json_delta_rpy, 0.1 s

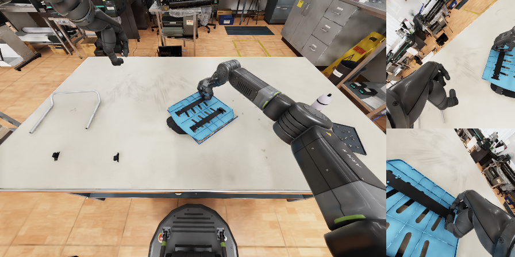R 705 -53 784, 0 -1 -100, 77 63 -1, 5, tips 18 33 106, 18 62 108, 7 44 66, -10 41 59, -21 41 53. L 559 221 1052, 0 0 -100, -100 0 0, 15, tips 17 -26 107, 17 -68 108, 7 -43 74, -10 -41 66, -21 -39 60. Base. Camera 158 2 1252, 59 1 -81, 1 -100 0

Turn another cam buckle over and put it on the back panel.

{"right": {"grip": 0.00}}
